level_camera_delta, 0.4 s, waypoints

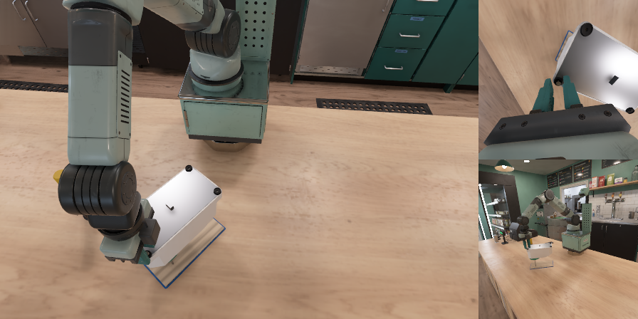R -179 539 205, 0 100 0, 11 0 99, 22. Camera 756, 1 78 63, 100 -1 0

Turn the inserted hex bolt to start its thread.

R501500500500500500490
